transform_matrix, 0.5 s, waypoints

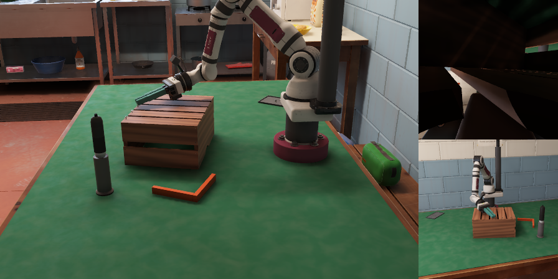R 505 -87 917, 90 35 -28, -35 93 3, 6. Camera 329 1348 1376, -3 -92 -39, -100 4 -2
matrix: -0.270 -0.354 0.896 0.505 -0.073 0.935 0.347 -0.087 -0.960 0.028 -0.278 0.917; gripper: 0.006

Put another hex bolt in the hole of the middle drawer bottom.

matrix: -0.270 -0.353 0.896 0.505 -0.073 0.935 0.347 -0.087 -0.960 0.028 -0.278 0.918; gripper: 0.021
